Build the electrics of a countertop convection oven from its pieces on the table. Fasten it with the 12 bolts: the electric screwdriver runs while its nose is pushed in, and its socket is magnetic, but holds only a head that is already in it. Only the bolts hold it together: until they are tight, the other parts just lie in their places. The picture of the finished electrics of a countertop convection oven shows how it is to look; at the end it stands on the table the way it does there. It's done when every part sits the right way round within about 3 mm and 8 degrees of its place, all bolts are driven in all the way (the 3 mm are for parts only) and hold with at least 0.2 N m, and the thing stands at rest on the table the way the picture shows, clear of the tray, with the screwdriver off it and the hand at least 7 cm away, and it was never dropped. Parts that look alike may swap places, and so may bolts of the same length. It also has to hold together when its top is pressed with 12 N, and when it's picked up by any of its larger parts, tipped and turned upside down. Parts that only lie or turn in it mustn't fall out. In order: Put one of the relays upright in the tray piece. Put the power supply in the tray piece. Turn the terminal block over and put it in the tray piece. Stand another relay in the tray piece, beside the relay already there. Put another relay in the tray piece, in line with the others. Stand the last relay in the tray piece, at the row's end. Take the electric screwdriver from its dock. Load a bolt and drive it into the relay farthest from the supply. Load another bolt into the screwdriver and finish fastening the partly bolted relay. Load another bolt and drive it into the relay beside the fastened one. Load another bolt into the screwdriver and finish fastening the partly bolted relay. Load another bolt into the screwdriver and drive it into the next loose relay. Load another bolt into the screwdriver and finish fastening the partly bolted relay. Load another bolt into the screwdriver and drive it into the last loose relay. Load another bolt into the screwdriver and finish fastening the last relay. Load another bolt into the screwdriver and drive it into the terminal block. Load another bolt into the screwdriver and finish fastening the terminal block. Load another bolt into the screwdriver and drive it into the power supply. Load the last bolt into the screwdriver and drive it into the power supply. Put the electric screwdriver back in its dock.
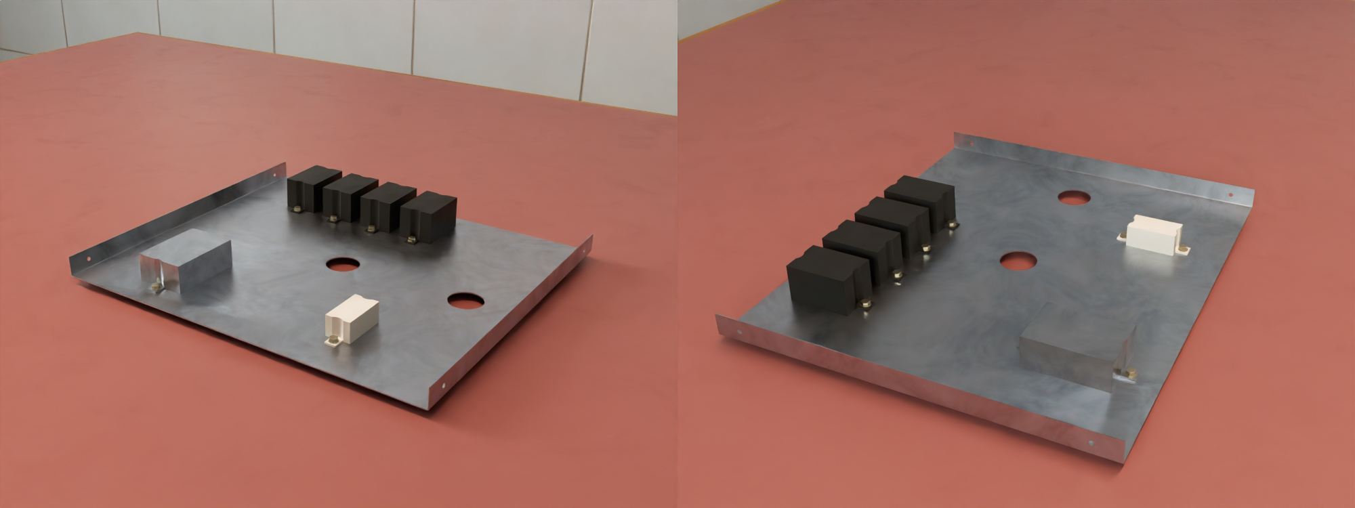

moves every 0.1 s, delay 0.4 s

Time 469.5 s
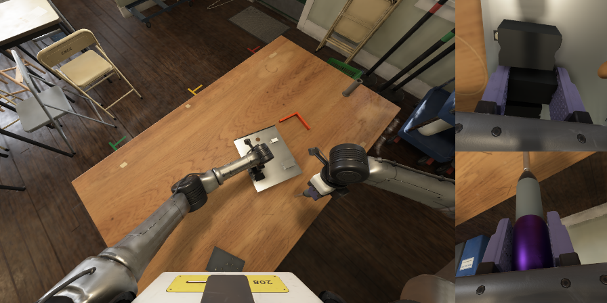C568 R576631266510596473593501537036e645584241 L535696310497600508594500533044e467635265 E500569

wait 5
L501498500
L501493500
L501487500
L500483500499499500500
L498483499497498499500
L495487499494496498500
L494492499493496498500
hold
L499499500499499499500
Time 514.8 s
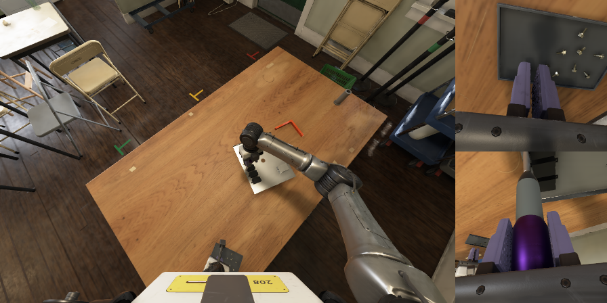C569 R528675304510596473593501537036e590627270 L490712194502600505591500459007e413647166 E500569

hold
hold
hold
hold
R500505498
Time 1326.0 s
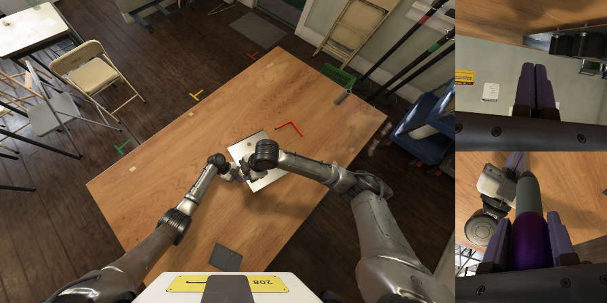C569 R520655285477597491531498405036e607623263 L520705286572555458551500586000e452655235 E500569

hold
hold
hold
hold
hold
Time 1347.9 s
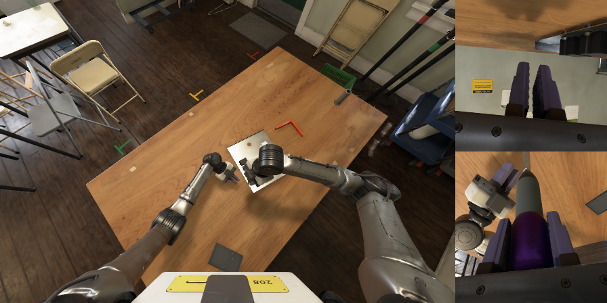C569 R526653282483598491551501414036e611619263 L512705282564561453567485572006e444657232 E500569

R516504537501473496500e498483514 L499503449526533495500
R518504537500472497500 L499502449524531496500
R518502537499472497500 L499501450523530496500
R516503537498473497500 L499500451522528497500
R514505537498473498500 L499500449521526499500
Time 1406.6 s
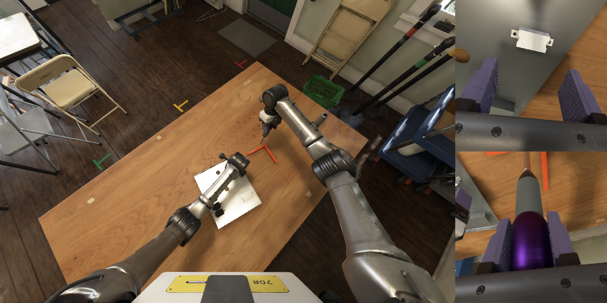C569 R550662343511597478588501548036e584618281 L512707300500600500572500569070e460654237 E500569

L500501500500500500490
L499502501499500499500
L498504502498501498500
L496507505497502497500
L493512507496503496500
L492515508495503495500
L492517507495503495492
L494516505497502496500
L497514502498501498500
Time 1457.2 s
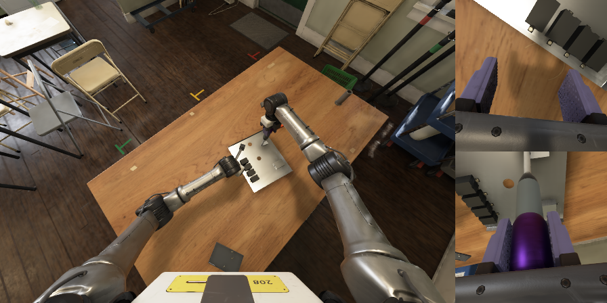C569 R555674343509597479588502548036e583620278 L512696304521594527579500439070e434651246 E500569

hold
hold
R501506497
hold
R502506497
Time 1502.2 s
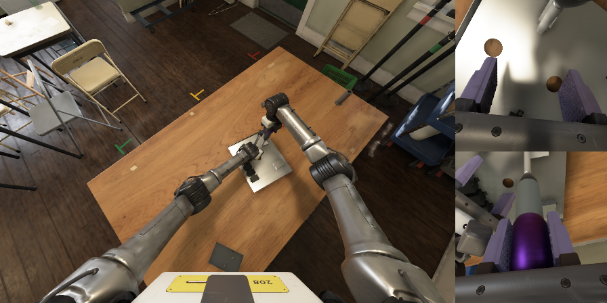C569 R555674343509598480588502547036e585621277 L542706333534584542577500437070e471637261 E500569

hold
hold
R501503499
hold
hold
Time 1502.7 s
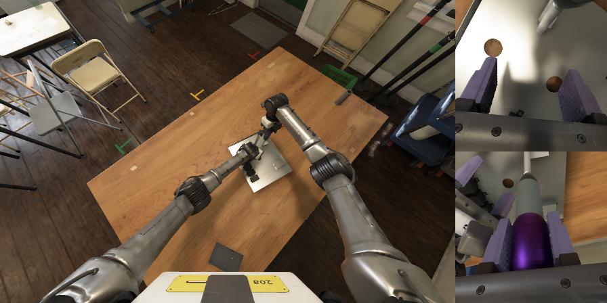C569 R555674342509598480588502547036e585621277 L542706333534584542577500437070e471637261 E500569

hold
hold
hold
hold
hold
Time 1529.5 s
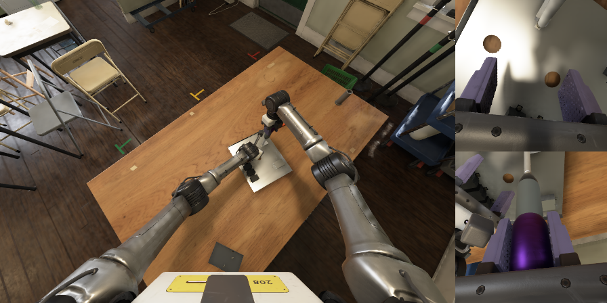C569 R555668342509598480588501548036e587620277 L541703329535584541576501435070e465641258 E500569

L488502447497508505460
R500497501 L489502448497508505460
L489502449497508505468
L489503449497508505500
L488503449497508505500e480507482
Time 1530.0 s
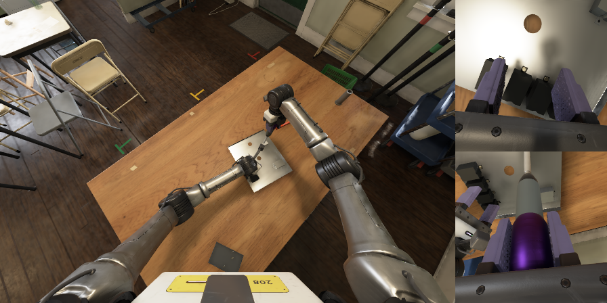C569 R555661342509597480588501548036e588618278 L536703305532589533567503426045e450650248 E500569

L486504448497508505500
L486504448497508505500
L488505448497508506500
L489503449497508506500
L489501450497508505500
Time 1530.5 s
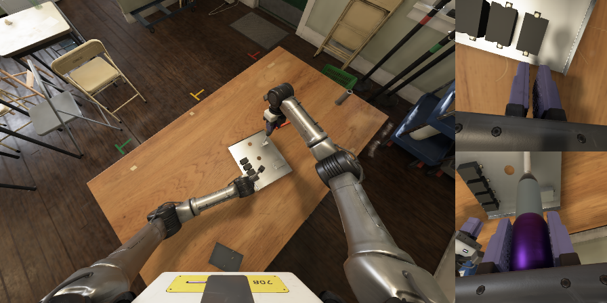C569 R555661342509597480588501548036e588618278 L530704278528593524556505417007e440655237 E500569

L487500450497508505500
L487500449497508505500e488503484
L489501449497508505500
L491503451497508505500
L491504450497508505500
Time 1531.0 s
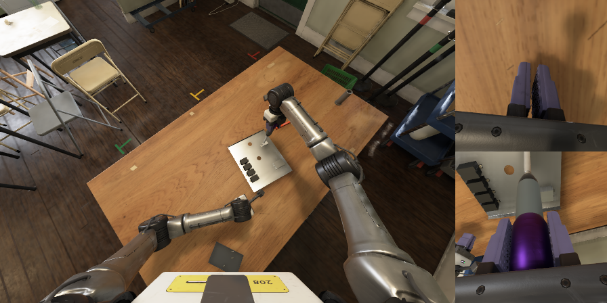C569 R555661342509597480588501548036e588618278 L523706252522596516543505410007e432658226 E500569

L491505450497508505500
L489504450497508505500
L489503451497508506500
L489503452497507505500e497501483
L489504456497506505500
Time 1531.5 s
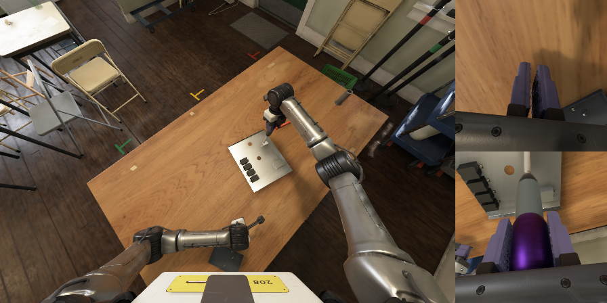C569 R555661342509597480588501548036e588618278 L518707225515599509529504404007e429659216 E500569

L490506464498505504500
L493509474498504503500
L497509486
L499507495
L500504499
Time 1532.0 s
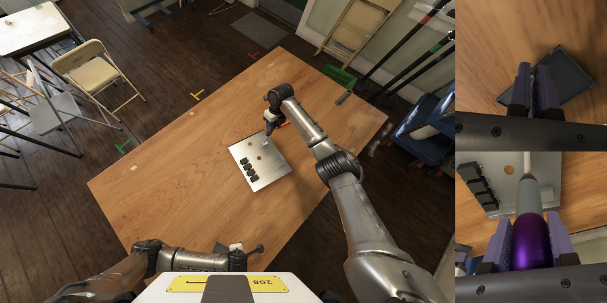C569 R555661342509597480588501548036e588618278 L512708201507600502516501401007e427659207 E500569

hold
hold
hold
hold
hold
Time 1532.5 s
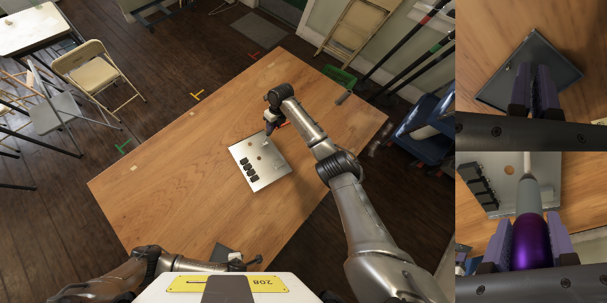C569 R555661342509597480588501548036e588618278 L510712195505600501514500401007e427659205 E500569

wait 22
L500501501501499498500
L501502501502497494500
L501504502502495490500
L501506502503492486500
L501507503503492486500
L502506502502493488500
L502504502502495491500
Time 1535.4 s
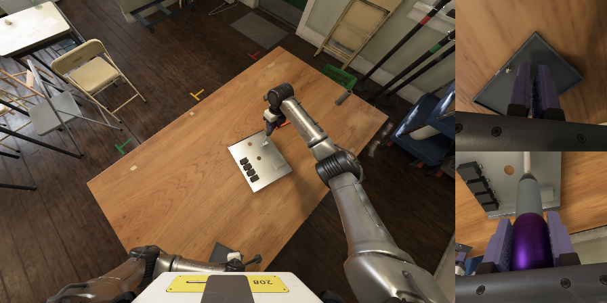C569 R555661342509597480588501548036e588618278 L511713196515599503519501402007e424659204 E500569

hold
L500501501
L500501501
L500502501
L499503500
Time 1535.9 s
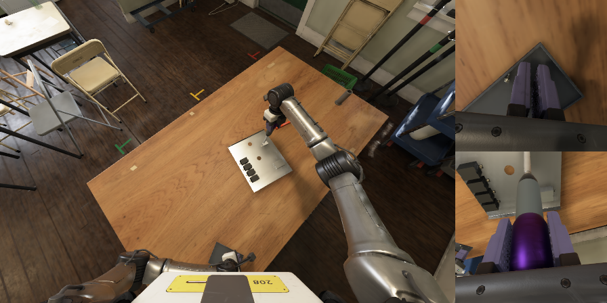C569 R555661342509597480588501548036e588618278 L511715196530595509528500404007e418657201 E500569

L500504500
L501505500
L501505500
L500505500
L499504500
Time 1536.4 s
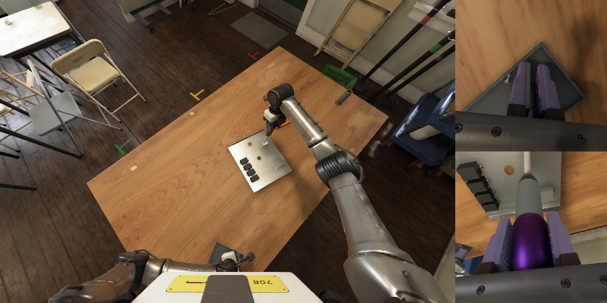C569 R555661342509597480588501548036e588618278 L511717196530595509528500404007e418657201 E500569

hold
L500502500
L500502501
L500502501500500500493
hold
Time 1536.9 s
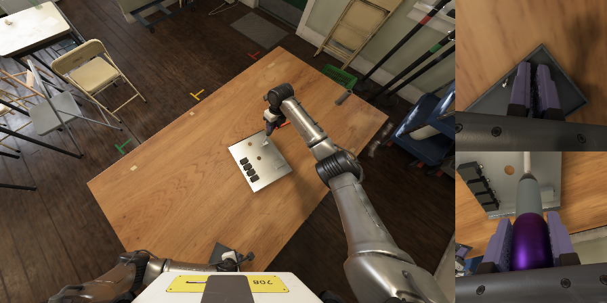C569 R555661342509597480588501548036e588618278 L511719196530595509528500404007e418657201 E500569

hold
hold
hold
hold
hold
hold
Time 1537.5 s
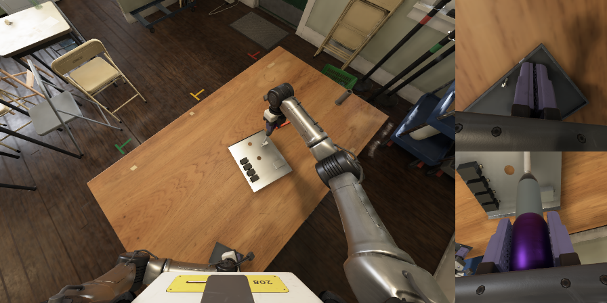C569 R555661342509597480588501548036e588618278 L511719196530595509528500404001e418657201 E500569

hold
hold
hold
hold
hold
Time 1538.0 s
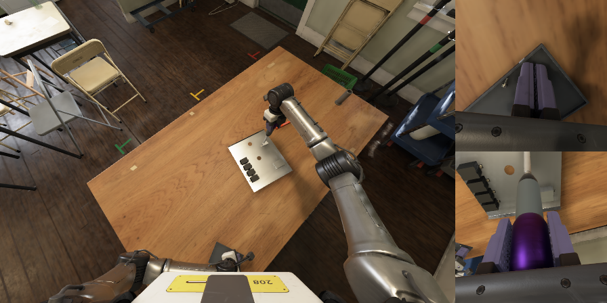C569 R555661342509597480588501548036e588618278 L511719196530595509528500404002e418657201 E500569

hold
hold
hold
hold
hold
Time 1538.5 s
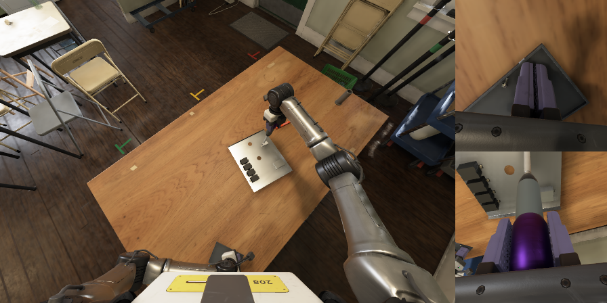C569 R555661342509597480588501548036e588618278 L511719196530595509528500404002e418657201 E500569

hold
hold
hold
hold
hold
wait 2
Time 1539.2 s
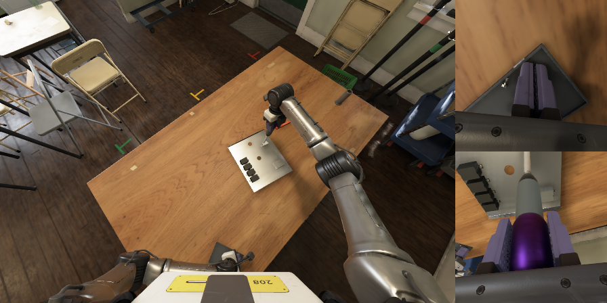C569 R555661342509597480588501548036e588618278 L511719196530595509528500404002e418657201 E500569

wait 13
R500498499501502500500 L500498501e500500504
R499497496501504500500 L501494502
R496496490502508500500e511501494 L501488505498498499500
R493495484504512500500e517500492 L501484509496496498500
R491494476505517500500e523501488 L500485520493491497500
R489493470505521500500e525501486 L501488531489487496500
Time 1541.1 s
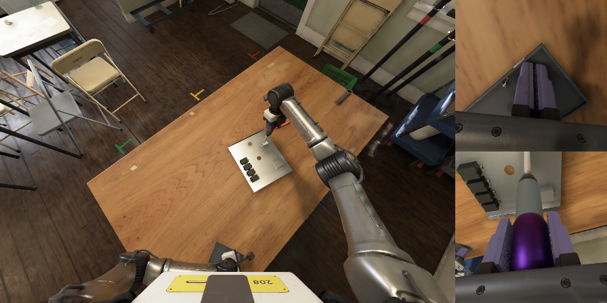C569 R555661342509598480589501546036e589618277 L511718196530595509528500404002e418658202 E500569

R488494467505524500500e526500486 L500492542485483495500
R487494466505526501500e525497486 L498494548482480495500
R487494464504527501500e524496487 L498496549480478496500
R487494462504528502500e521499485 L499496548478477498500
R488494462503528503500 L500497548477477500500
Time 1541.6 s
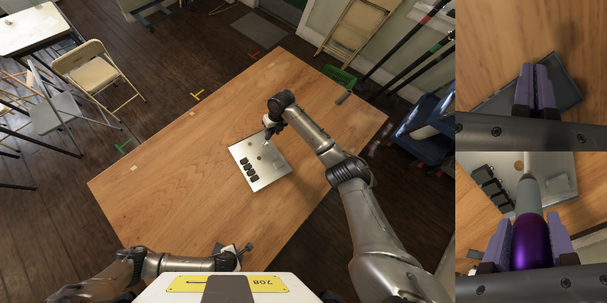C569 R551658330505599486598497519036e600619272 L512712206534594501541486410002e415657207 E500569

R488493464502528503500 L501497547477477501500
R488493465500529503500e510506486 L500499547476476502500
R487493465500529503500e511503488 L499499548475475504500
R487493465499528504500 L499499549474474505500
R485493464498528504500 L500497550473473505500
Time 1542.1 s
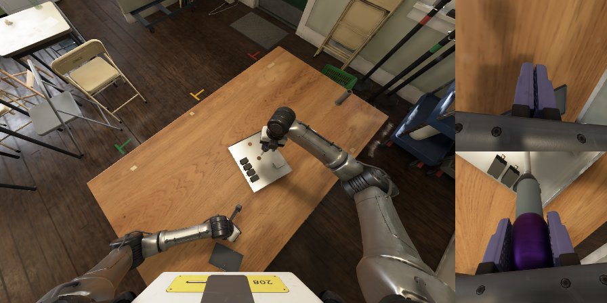C569 R545655311498600492596500471036e609621263 L511710231541589481571456445002e415656218 E500569

R485493464497528504500e505506488 L500497550472471506500
R485493465496528504500e506502491 L501496551471470507500
R487494470495525504500 L503496551471469506500
R486496475495522504500 L502496549471469506500
R484497484496517504500 L500496546471470506500
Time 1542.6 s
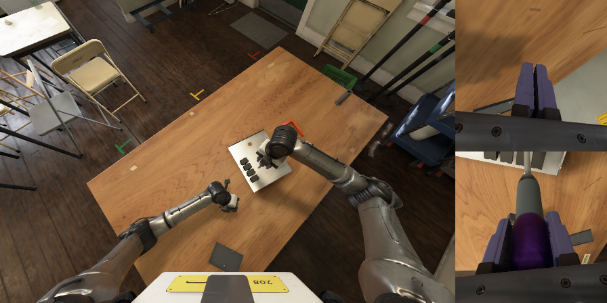C569 R537652292489599494569503427036e612625256 L510709256548579462586450507002e424656229 E500569

R484499493497512502500 L501496542473472506500
R485501503499506501500 L507497531478477504500
R485502509500503501500 L513498518484483503500
R486502511 L517498505491490502500
R490502511 L517499497
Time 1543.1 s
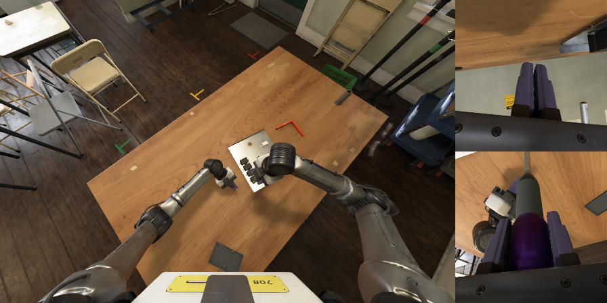C569 R530650279480598492535500406036e610630253 L511707282564562455568481571002e437653241 E500569

R493501509 L514499494
R496500505 L510500495
L505500497500500500500
R499499501 L502500499
R500499501
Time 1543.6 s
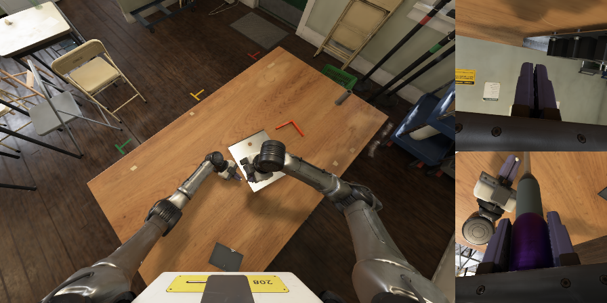C569 R523652284479597492531499405036e604632256 L518706287572555457551500586002e443653242 E500569

hold
hold
hold
hold
hold
hold
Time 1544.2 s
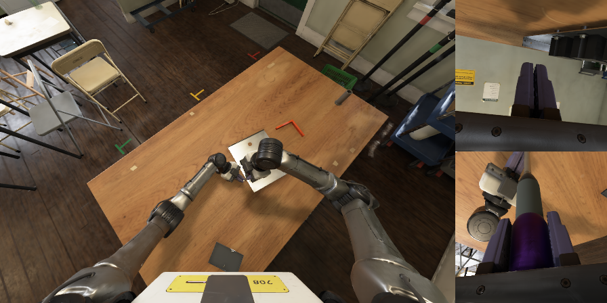C569 R522652285479597493531500405036e603632257 L520705286572555457551500586002e444653242 E500569

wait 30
R500500500
R498501500
R497503500
R496504500
R497505500
R499504500 L500499500
hold
R500501501
R500501501
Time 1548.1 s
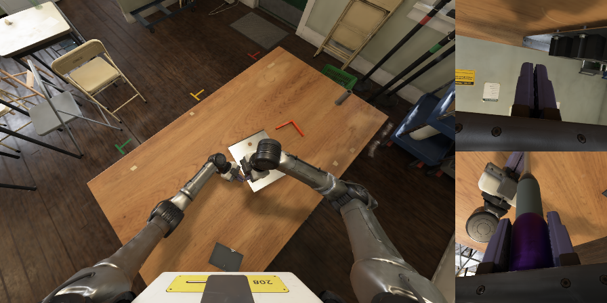C569 R521654284479597493531500405036e602633256 L520705286572555457551500586002e444653242 E500569

R500501500
R501501500
R501501500
hold
hold
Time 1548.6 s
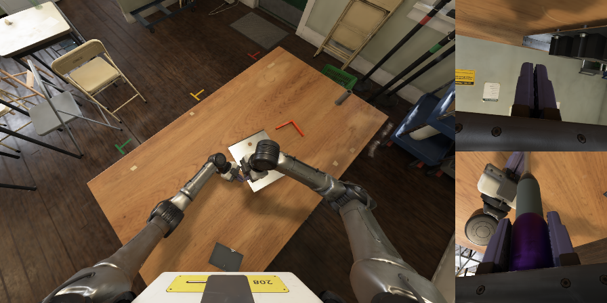C569 R521655285479597493531500405036e602633256 L520705286571555457551500586002e444653242 E500569

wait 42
R500500500
R499499500
hold
hold
hold
hold
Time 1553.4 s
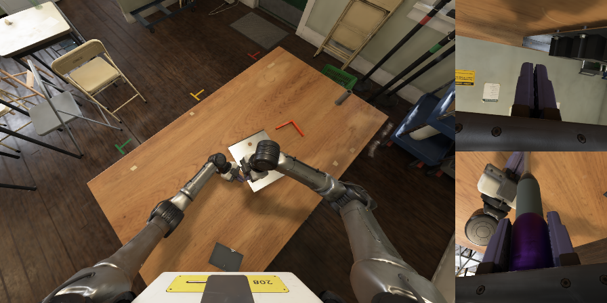C569 R521655285479598493531500405036e602633256 L520705286571555457551500586002e444653242 E500569

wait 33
R500500500499497500500
R500500500499492500500
R500500500500484499500
R500500500500476500500e501490512
R500500500500470500500
R501499500500465500500
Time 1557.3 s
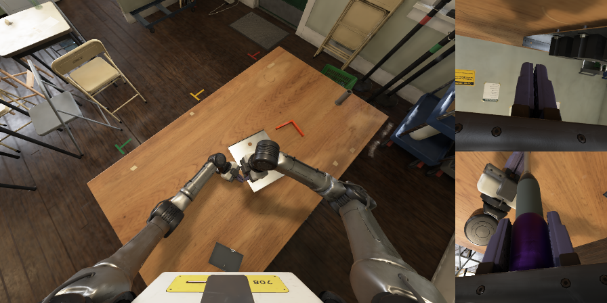C569 R521655285479597491536499407036e602633257 L520705286571555457551500586002e444653242 E500569

R501499499500463500500
R501499499500462500500e499484516
R502499499500462500500e501477521
R502499500500462500500
R503499500500462500500
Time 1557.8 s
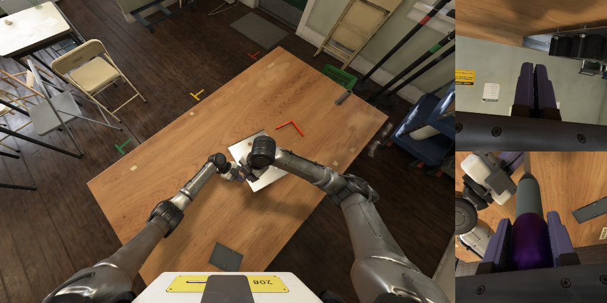C569 R521655284486597483575499434036e601627263 L520705286572555457551500586002e444653242 E500569

R502499499500463500500e496484515
R502499500500464501500e498476519
R503499501500466500500
R502499501500472500500
R501500500500479500500
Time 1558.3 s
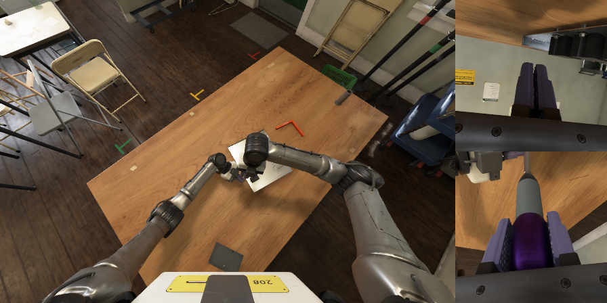C569 R522655284499597477600500497036e600618272 L520705286572555457552500586002e444653242 E500569

R501500500499488500500
R501500501499495500500
hold
hold
hold
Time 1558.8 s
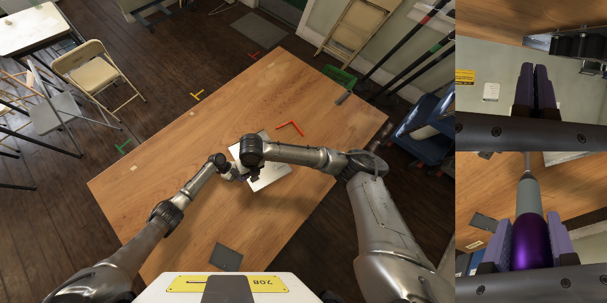C569 R523655284510597480589501546036e599612277 L520705286571555457551500586002e444653242 E500569

hold
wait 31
R500500500500504500500
R499499500500509500500
R499499500500517500500
R498500500500525500500e504504495
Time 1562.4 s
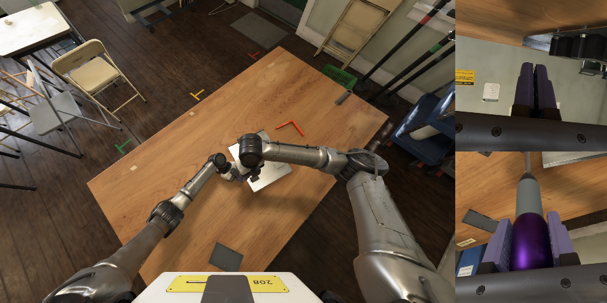C569 R523655284510597480588501547036e598612277 L520705286571555457551500586002e444653242 E500569

R498500499500532500500
R498500500500536500500
R497500500500538500500
R497500501500538500500
R497500500500538500500
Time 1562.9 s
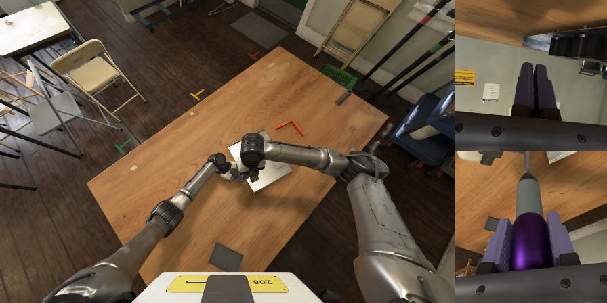C569 R522655284503597477599500514036e600614275 L520705286571555457551500586002e444653242 E500569

R498500500500538501500
R498500500500537500500
R498499502500537500500
R499499502500536500500e505507489
R500499502500534501500
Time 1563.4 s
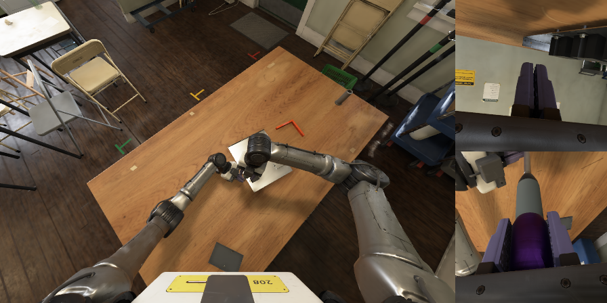C569 R521655284489598481585499448036e603620269 L520705286571555457552500586002e444653242 E500569

R500499502500527501500
R500499502499519500500
R499499502499510500500
R500499501500504500500
R500500500
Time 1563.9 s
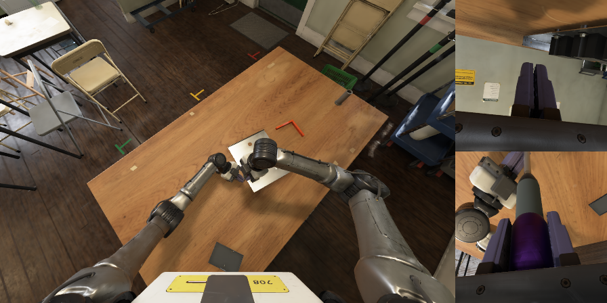C569 R521656285480598491537499407036e606624263 L520705286572555457552500586001e444653242 E500569

hold
hold
R500499500
hold
hold
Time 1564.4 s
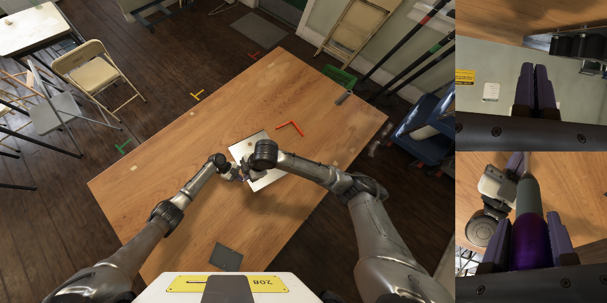C569 R520656285479598492531499405036e605625262 L520705286571555457551500586002e444653242 E500569

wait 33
L500500500500500500515
hold
hold
hold
hold
hold
hold
R502498499 L498500502
R503496497 L495500503
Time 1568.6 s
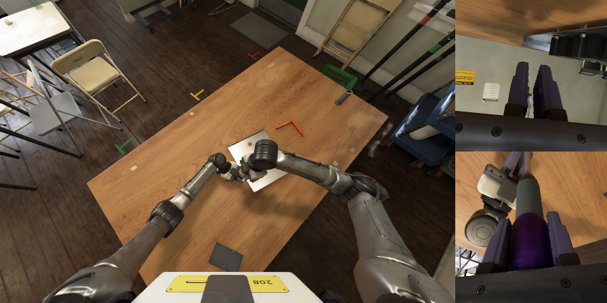C569 R520656285479598492531499405036e605625262 L520705286571555457551500586017e444653242 E500569

R506495495500499500500 L489500504501501500500
R509494494501498500500 L484501504502503500492
R515494498502495499500 L483501497506509500500
R519495505502490498500 L486501486511515499500
R522497515503484497500 L491501471517523499500
R523500524505479496500 L494503460521528499500e479504488
